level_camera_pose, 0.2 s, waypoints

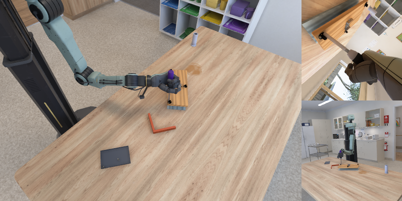R 158 739 671, 81 0 -59, 59 7 81, 0, tips 44 76 123, 27 49 77, 7 48 77, -14 45 71. Base. Camera 945, 0 78 63, 100 0 0
R539685418581500441559507581000t500500500i500500500m500500500r500500500 B500500500

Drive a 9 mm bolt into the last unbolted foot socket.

R540686418581498441558508581000t500501499i501507493m500508495r499502498
